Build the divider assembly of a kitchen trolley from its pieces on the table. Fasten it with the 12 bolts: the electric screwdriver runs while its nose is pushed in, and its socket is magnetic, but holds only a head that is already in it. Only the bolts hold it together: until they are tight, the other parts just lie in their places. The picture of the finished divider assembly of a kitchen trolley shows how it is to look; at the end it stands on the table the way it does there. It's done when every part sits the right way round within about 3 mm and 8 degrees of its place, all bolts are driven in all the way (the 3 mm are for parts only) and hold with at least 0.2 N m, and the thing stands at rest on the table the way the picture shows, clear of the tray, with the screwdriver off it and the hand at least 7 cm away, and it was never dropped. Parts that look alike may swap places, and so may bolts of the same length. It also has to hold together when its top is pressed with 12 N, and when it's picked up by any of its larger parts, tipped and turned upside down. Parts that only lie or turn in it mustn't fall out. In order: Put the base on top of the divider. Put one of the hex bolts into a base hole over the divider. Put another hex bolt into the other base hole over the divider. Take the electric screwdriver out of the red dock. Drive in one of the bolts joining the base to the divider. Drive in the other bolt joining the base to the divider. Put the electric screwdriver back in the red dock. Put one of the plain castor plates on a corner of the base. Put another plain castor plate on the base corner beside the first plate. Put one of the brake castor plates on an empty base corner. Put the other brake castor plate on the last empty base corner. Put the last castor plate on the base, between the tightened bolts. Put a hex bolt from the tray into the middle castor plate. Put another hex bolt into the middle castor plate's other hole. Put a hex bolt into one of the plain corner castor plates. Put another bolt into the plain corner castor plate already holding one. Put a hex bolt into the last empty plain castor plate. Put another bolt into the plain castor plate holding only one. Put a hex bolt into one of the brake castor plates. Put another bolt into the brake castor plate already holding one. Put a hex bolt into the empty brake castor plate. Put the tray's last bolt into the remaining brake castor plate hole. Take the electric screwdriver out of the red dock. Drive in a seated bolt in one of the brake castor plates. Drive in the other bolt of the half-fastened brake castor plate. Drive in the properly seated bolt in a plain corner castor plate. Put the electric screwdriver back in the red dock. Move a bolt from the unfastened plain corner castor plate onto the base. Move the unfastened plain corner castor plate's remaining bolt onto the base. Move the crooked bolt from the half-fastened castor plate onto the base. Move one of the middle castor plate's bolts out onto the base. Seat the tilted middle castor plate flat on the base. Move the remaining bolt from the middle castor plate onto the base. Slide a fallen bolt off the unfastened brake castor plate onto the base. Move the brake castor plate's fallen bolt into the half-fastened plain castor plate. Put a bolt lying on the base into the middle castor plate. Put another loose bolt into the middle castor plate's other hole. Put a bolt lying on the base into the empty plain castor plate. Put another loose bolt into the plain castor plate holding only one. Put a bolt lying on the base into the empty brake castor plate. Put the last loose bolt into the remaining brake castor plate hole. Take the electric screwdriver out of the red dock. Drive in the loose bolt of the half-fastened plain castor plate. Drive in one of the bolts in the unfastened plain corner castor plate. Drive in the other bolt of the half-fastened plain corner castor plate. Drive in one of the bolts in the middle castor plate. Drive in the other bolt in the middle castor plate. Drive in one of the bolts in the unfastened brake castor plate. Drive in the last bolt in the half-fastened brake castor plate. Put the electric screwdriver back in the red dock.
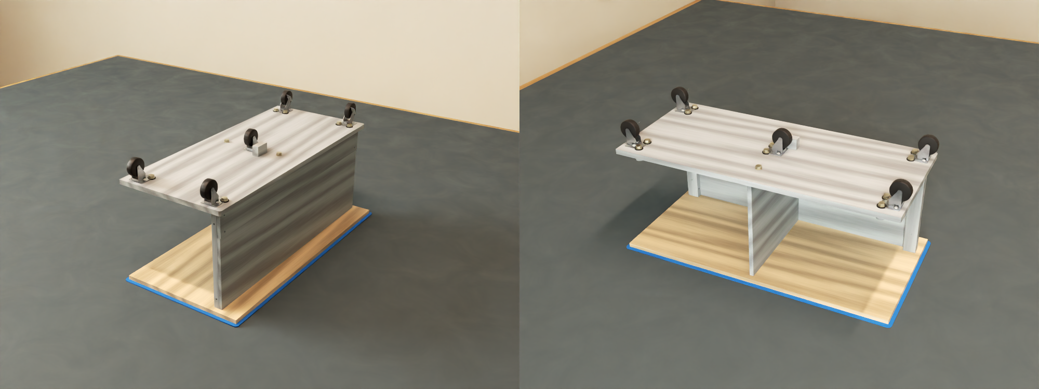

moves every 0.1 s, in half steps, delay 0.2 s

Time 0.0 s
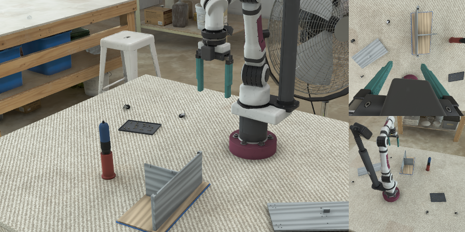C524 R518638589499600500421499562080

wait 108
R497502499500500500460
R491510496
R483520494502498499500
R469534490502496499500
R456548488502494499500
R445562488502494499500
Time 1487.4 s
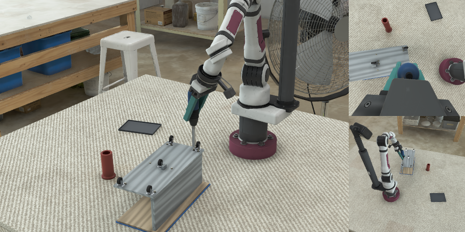C524 R502665612469590531568499573032

R502506499
R503504501
R501504502
hold
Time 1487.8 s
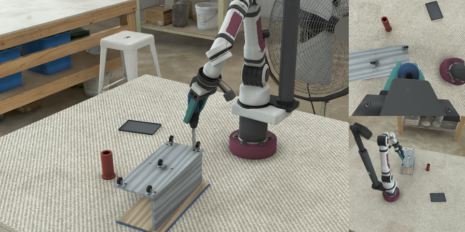C524 R502667612469590531568499573032

R501506502
hold
hold
R498504501
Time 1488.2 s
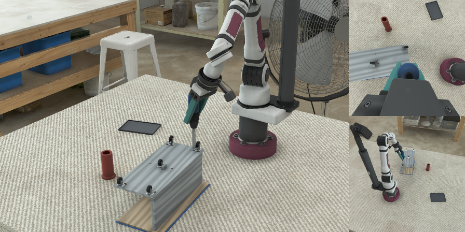C524 R502667612468590530568499573032

R498506501
hold
hold
hold
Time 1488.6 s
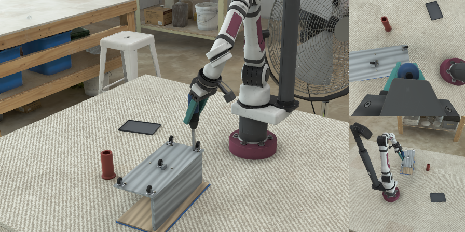C524 R502667612469590531568499573032

R500504500
R501504502
R501506502498500501500
hold
hold
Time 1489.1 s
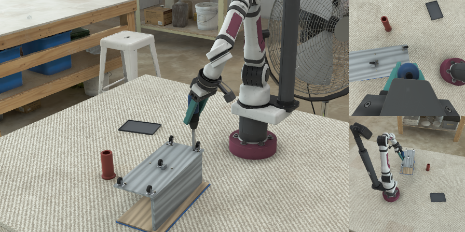C524 R502668612468590530568499573032

R499506503
hold
R499504503499500498500
hold
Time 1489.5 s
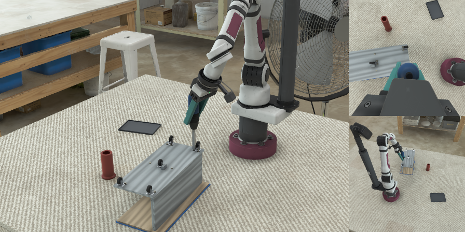C524 R502668612468590530568500573032

R501506502500502500500
hold
R500504500500500500500
R500504500
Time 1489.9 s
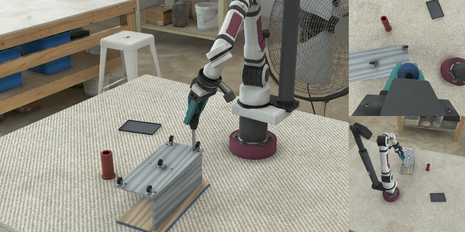C524 R502668612468590529569500573032

hold
hold
hold
R500506500
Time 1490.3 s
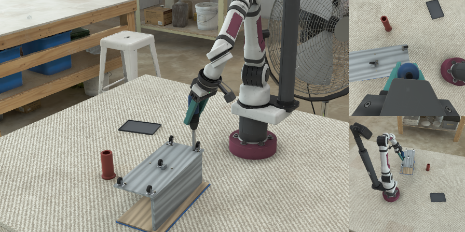C524 R502668612468590529568500573032

hold
hold
hold
hold
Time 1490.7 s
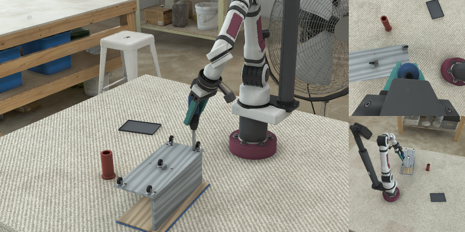C524 R502668612468590529568500573032

hold
hold
R500506500
hold
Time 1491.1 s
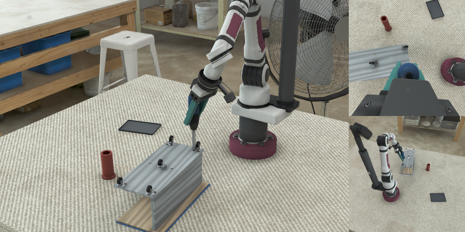C524 R502668612468590529568500573032

hold
R499504503
hold
hold
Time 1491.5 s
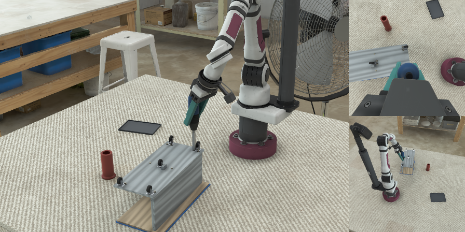C524 R502669612468590530568500573032

R500506500
hold
hold
hold
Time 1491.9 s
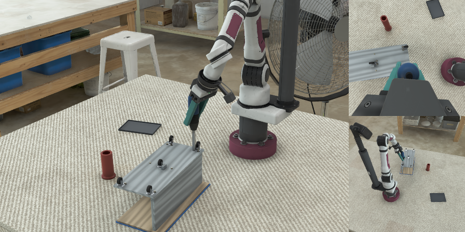C524 R502669612468590529568500573032

hold
hold
hold
hold
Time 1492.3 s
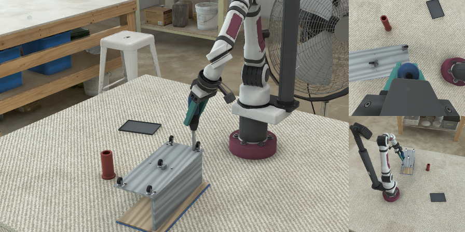C524 R502669612468590529568500573032

hold
R501506502
hold
hold
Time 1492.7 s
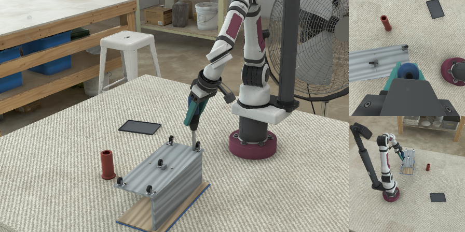C524 R502669612468590529568500573032

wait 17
R500500500
R500494500
R500486500
R503476498
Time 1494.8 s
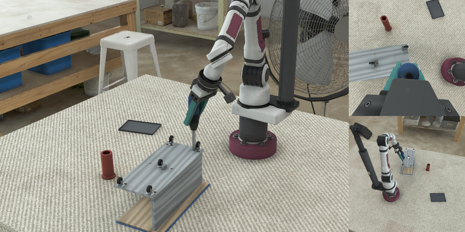C524 R502668612468590529568500573032

R507466496
R510468494
R512474493
R512484493
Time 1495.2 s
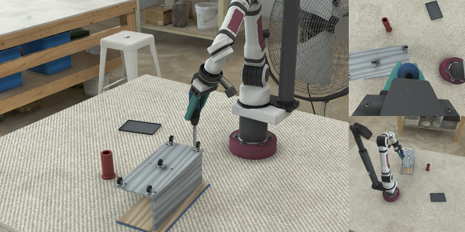C524 R503663612469590529569500573032

R510492494
hold
hold
hold
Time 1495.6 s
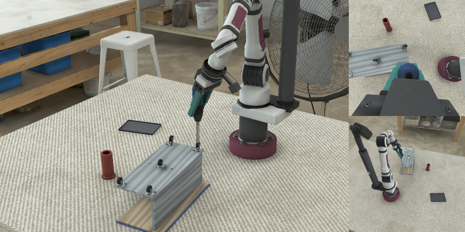C524 R505661611468590529568500573032

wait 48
R500504500
R499508503
R499508503499500498500
R500508500
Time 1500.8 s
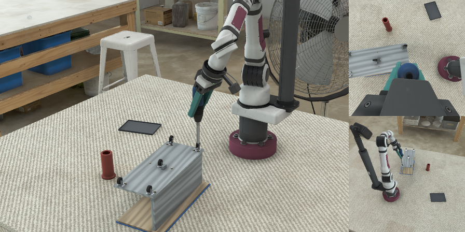C524 R505661611469590529569500573032

R500510500
R500510500
R500510500
R500510500
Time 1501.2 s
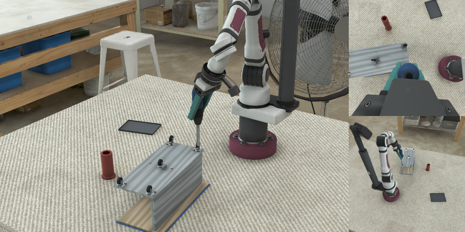C524 R505664611469591529569500573032

R498508501
R500506500
R500506500
R500504500
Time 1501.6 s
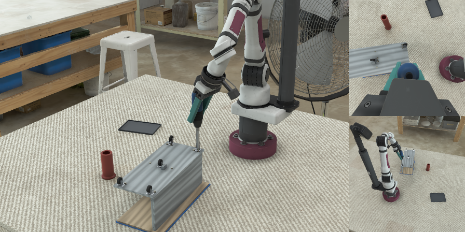C524 R505666611469591529569500573032

R500504500
hold
R500502500
R500504500500500500500
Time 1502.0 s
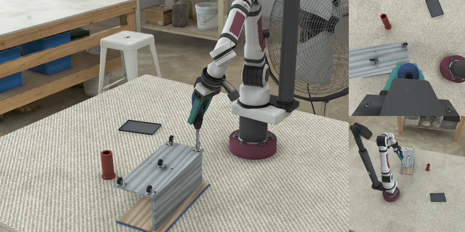C524 R505667611469591529569500573032

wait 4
R500504500
hold
hold
R500504500
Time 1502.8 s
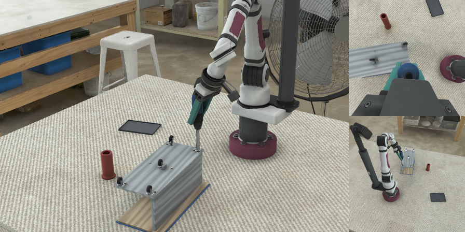C524 R505667611469591529569500573032

R500506500
R500506500501500502500
hold
R500504500
R500506500
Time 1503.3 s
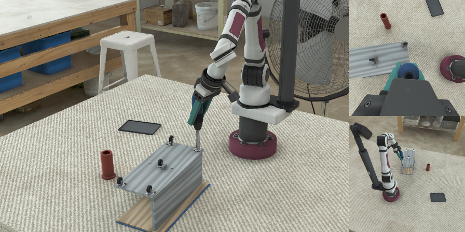C524 R505668611469591529569500573032

hold
hold
hold
hold
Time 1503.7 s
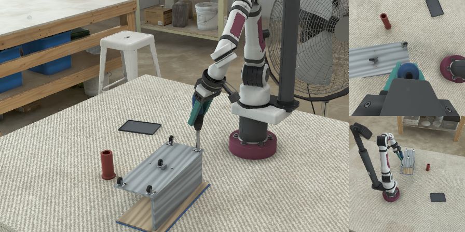C524 R505668610469590529569500573032

hold
hold
hold
R500506500
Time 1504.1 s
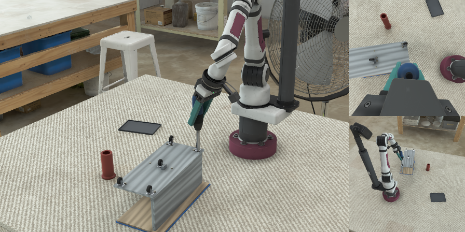C524 R505668610469590529569500573032

hold
hold
hold
hold
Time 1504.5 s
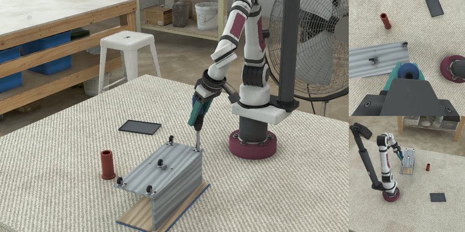C524 R505668610469590529569500573032

hold
hold
R500506500
hold
